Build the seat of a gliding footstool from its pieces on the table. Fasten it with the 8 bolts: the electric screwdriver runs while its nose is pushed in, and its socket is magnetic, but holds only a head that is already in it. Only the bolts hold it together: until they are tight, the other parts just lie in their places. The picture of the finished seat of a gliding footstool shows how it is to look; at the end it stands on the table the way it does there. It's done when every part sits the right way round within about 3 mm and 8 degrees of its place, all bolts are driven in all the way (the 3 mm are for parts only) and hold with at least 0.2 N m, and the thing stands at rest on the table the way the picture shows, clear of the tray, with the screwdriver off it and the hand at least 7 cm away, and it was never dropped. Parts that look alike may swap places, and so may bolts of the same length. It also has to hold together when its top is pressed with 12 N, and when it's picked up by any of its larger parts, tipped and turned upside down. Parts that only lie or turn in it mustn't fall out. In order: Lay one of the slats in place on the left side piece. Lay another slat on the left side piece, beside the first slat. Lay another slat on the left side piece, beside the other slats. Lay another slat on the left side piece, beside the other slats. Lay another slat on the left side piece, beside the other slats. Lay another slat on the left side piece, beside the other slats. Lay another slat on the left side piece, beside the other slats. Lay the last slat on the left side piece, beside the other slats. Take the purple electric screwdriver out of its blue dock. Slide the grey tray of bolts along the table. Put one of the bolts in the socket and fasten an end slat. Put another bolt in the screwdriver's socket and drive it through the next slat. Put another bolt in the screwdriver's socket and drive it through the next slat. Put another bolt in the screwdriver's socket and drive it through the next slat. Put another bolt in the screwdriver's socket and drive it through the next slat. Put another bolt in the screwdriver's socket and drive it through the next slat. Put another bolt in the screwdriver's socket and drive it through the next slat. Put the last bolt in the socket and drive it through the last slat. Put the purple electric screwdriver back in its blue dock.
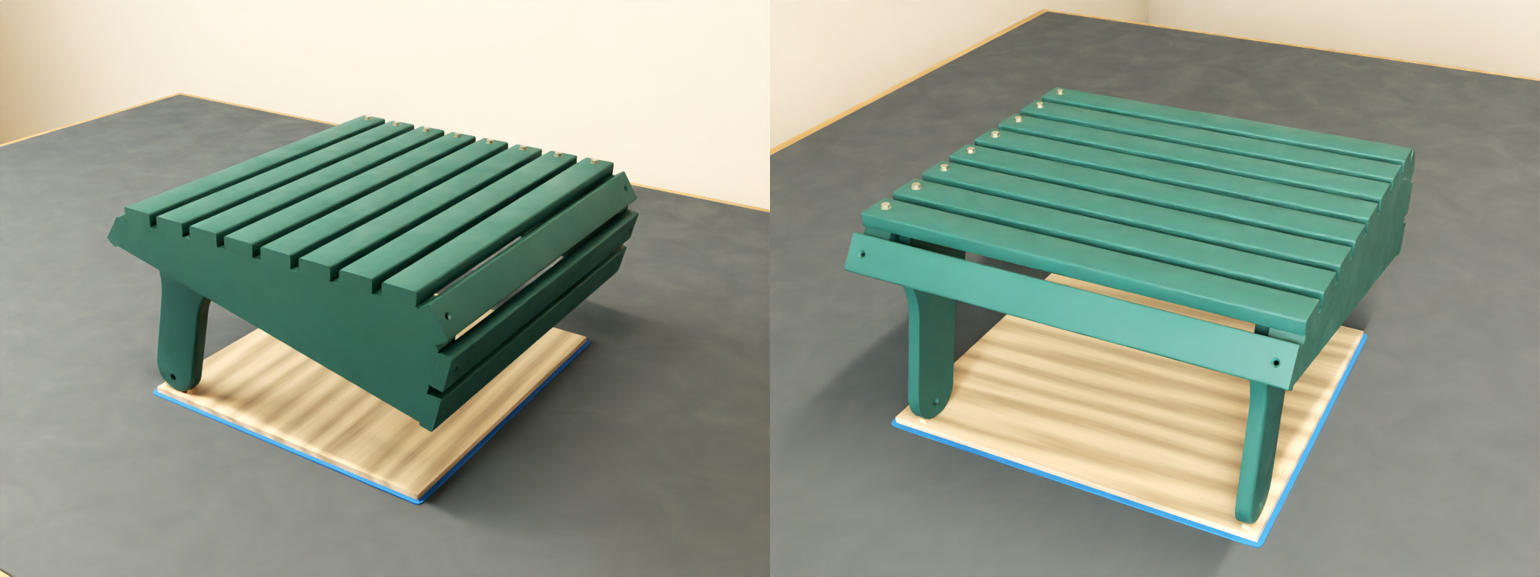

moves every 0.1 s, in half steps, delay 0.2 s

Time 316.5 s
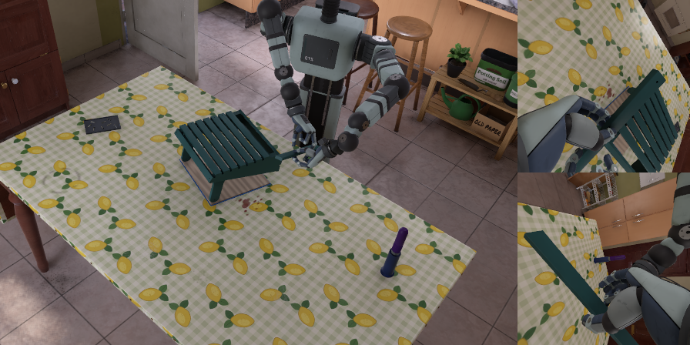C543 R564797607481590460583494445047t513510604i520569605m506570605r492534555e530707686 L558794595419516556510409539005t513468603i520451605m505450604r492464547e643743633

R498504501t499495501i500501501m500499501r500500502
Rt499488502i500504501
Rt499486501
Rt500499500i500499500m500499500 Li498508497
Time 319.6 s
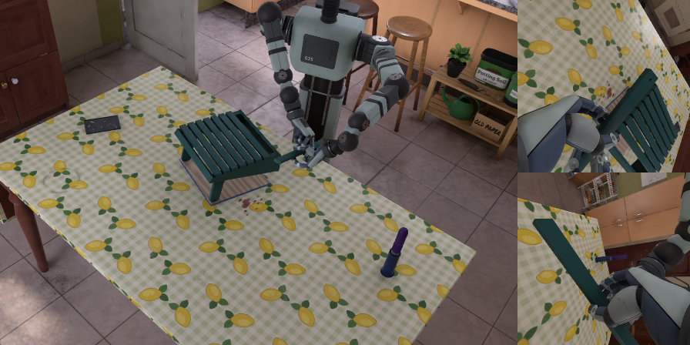C543 R564800606481590461583494445022t513524604i520559605m505558604r491536547e530709684 L558794595419516556510409539025t513478604i519441605m505440605r492465550e643743633

L502498504i500499500r500500503
L508496498t500501500
L515494494
L523494488
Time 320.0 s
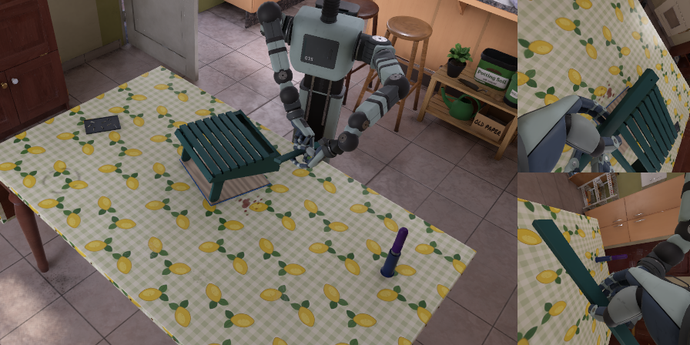C543 R564800606481590461583494445022t513524604i520559605m505558604r491536547e530709684 L558794595419516556510409539030t513482604i520439605m505439605r492466555e643743633

L528494485
L528494485
L526494488
L515494494
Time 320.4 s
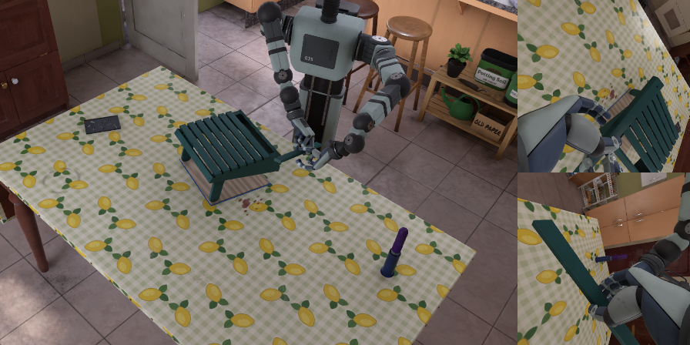C543 R564800606481590461583494445022t513524604i520559605m505558604r491536547e530709684 L563793591419516556510409539031t513482604i520439605m505439605r492466555e644743634

hold
hold
hold
hold
R499498503
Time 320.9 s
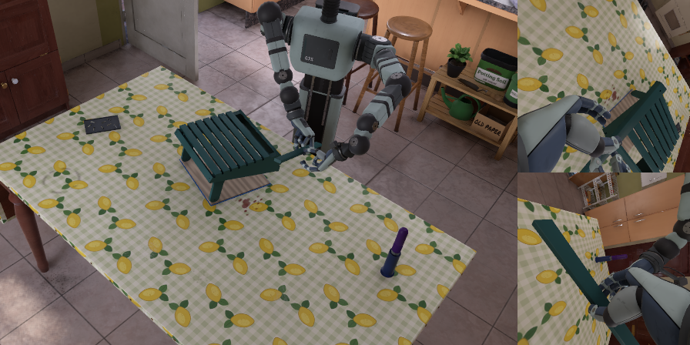C543 R564800606481590461583494445022t513524604i520559605m505558604r491536547e530709684 L566792589419516556510409539031t513482604i520439605m505439605r492466555e644742634

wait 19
Rm499494499
hold
hold
Rm500494498
hold
Ri499492499
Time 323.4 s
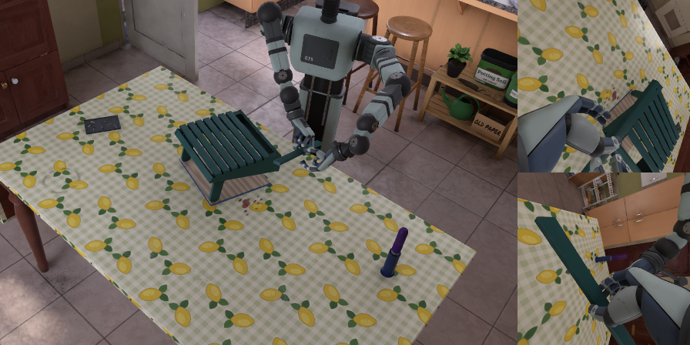C543 R564800606481590461583494445022t513524604i520559605m505558605r491536547e530709684 L566793589419516556510409539031t513482604i520439605m505439605r492466555e644742634

hold
R497498506 L502498504
R490498515499504498500 L514496497497502499500
R484498520498512496500 L523494492494504497500
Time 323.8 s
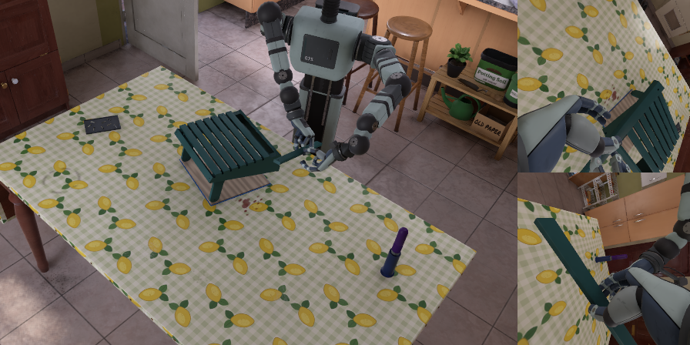C543 R564800606481590461583494445022t513524604i520559605m505558605r491536547e530709684 L566793589419516556510409539031t513482604i520439605m505439605r492466555e644742634

R480498522497520495500 L523490492487508493500
R483500523499524494500 L519492497481512490500
R482500521498530492500 L517492502475514486500
R481498519497534490500 L517494507471516484500
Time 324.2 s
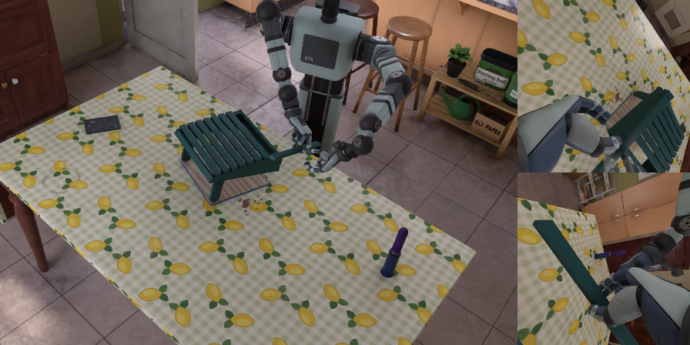C543 R561800609480590461579491439022t513524604i520559605m505558605r491536547e528707686 L570792587421520558509410543031t513482604i520439605m505439605r492466555e644740634

R478496523497536490500 L521492509471518484500
R478496526498536492500 L520492512470518482500
R477496524498536492500 L519492515470518482500
R475496525499536489500 L518492517471518484500
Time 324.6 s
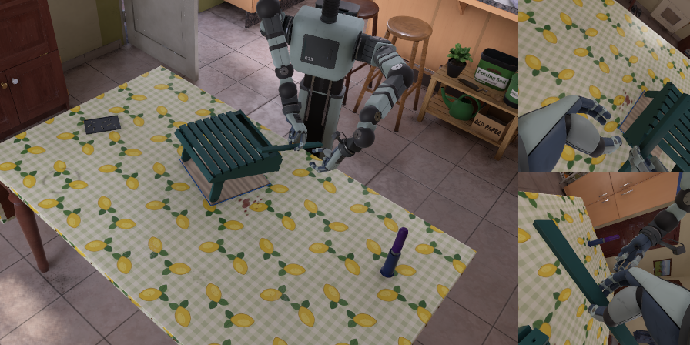C543 R557800613477591465562486422022t513524604i520559605m505558605r491536547e529704688 L574791588431539561506419559031t513482604i520439605m505439605r492466555e645733635

R476496527499536489500e504496503 L519494519471518484500
R474496528498536492500 L519494519468518483500
R473498530498536492500 L519492522468518483500
R472498533500536491500 L520492525471518484500
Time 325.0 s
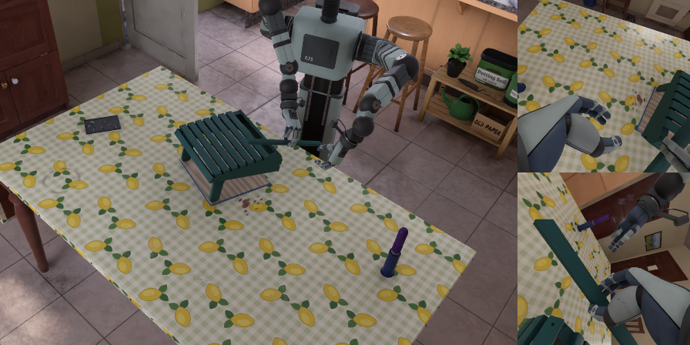C543 R552799618475592471538481409022t513524604i520559605m505558605r491536547e530702689 L579791590444560558506433574031t513482604i520439605m505439605r492466555e647725638

R472496533499536489500 L520494525471518484500e515474515
R471496531498536492500 L520494525470518482500
R472496533498536492500 L519494526470518482500
R472496536500538491500 L519494526471520484500
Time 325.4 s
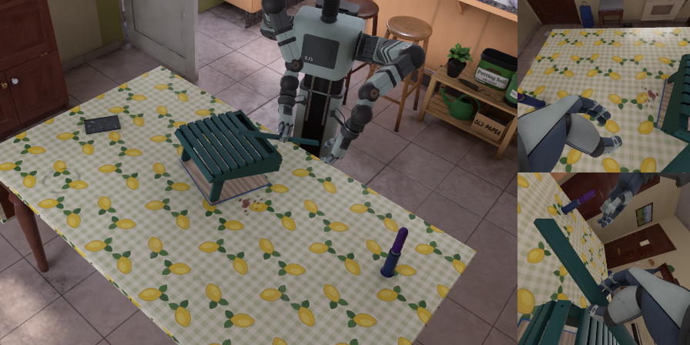C543 R547799624474594476512479403022t513524604i520559605m505558605r491536547e533701690 L584790594460577549509450586031t513482604i520439605m505439605r492466555e652717642

R471496534499538489500 L519496526471518484500
R472498533498536492500 L519496526471518484500
R472498533498536492500 L519496526470518482500
R473500535498536492500 L518496525471518484500
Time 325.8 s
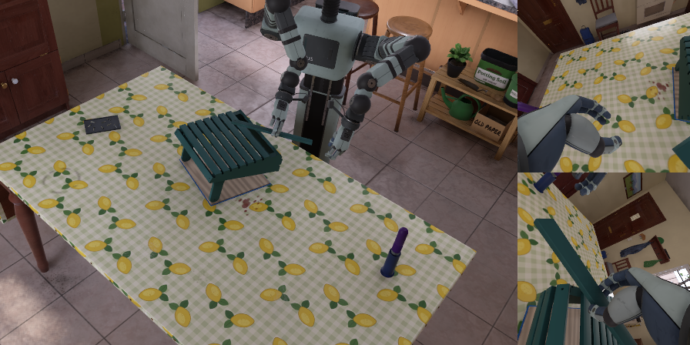C543 R541799631475595483485478404022t513524604i520559605m505558605r491536547e537699691 L589790599475590535517468593031t513482604i520439605m505439605r492466555e655711646

R475500534500536491500 L517496523472518486500
R474502532500536491500 L516496521474516485500
R474504532500538491500 L513496520477514487500
R475506534498538492500 L512498518481512490500
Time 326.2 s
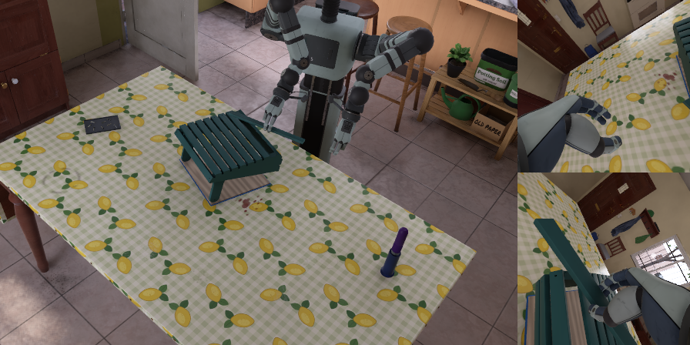C543 R536799637477597488459479411022t513524604i520559605m505558605r491536547e540699691 L593790603490598517526486595031t513482604i520439605m505439605r492466555e657707650

R478506530498536492500 L514496517485508492500
R481506528500536491500 L515496515487506493500
R484508525500536491500i499492498 L508496511
R486510521498534492500 Le503506496
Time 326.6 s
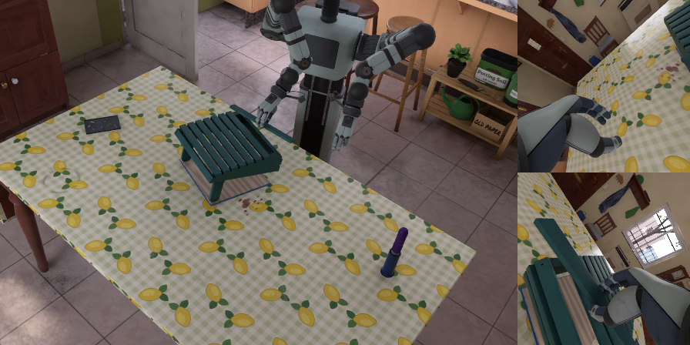C543 R531800644481598492436481426022t513524604i520559605m505558605r491536547e541700691 L597790605498600503534498594031t513482604i520439605m505439605r492466555e659704653

R488512516499530494500
R490518515500524496500
R494528510501516497500
R497536506499510498500e496534472
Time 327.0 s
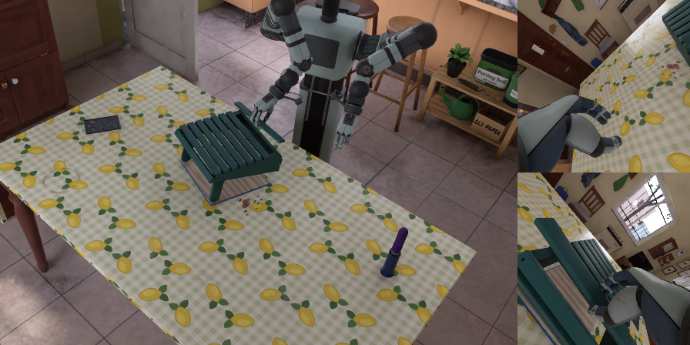C543 R528802648485599496419485444022t513524604i520559605m505558605r491536547e541701689 L598789606500600500535500594031t513482604i520439605m505439605r492466555e660704654

R497536504
R497528504e489530479
R497514504
L499498503
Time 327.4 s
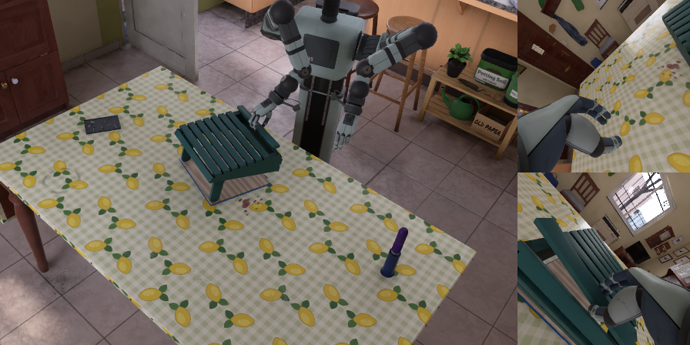C543 R527809649486599497414487451022t513524604i519559605m505558605r491536547e540707685 L598789606500600500535500594031t513482604i520439605m505439605r492466555e660704654

hold
hold
hold
hold
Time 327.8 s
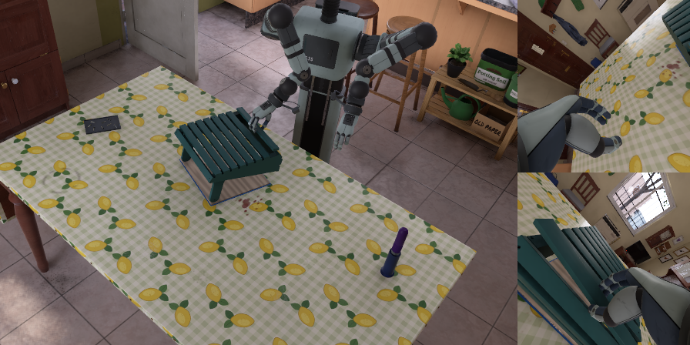C543 R527811649486599497414486451022t513524604i519559605m505558605r491536547e539709683 L598789606500600500535500594031t513482604i520439605m505439605r492466555e660704654

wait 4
Rm500493497
hold
hold
Rm500494498
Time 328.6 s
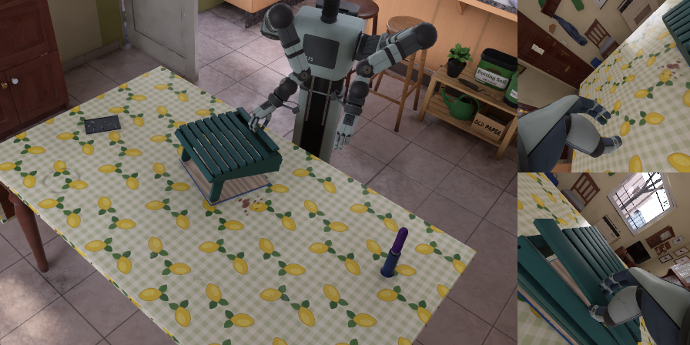C543 R527811649486599497414486451022t513524604i519559605m505558605r491536547e539709683 L598789606500600500535500594031t513482604i520439605m505439605r492466555e660704654

Rt501514496
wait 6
R501498502503498501500
R501500502506496503500
R502502504509494504500
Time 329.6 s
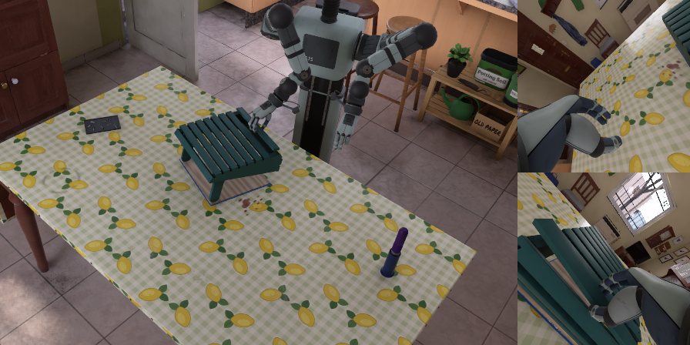C543 R527811649486599497414486451022t513524604i519558605m505558605r491536547e539709683 L598789606500600500535500594031t513482604i520439605m505439605r492466555e660704654

R502508504509494504500
R502510504506496503500
R499510503
R499506503
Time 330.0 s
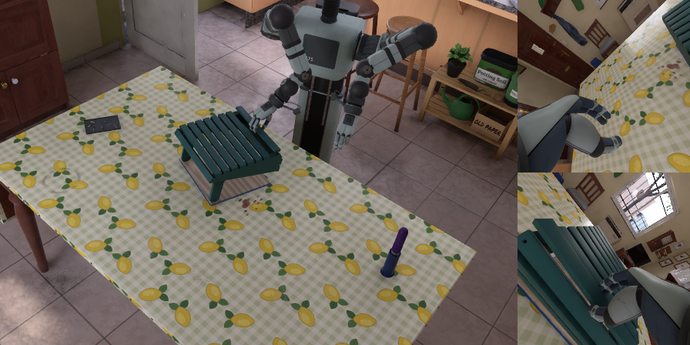C543 R527812649484599502416487447022t513524604i519558605m505558605r491536547e541710683 L598789606500600500535500594031t513482604i520439605m505439605r492466555e660704654

R499504503e492510493
R499502503e486512491
R499502503e484514491
R499502503
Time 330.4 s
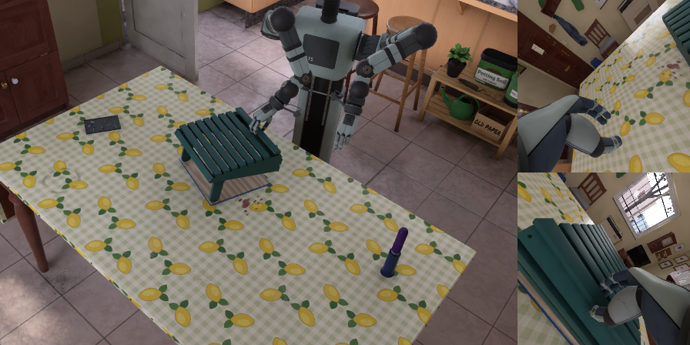C543 R528814649483598503417487446022t513524604i519558605m505558605r491536547e541712682 L598789606500600500535500594031t513482604i520439605m505439605r492466555e660704654

R499502503
R499504503
R499506503
R499498503
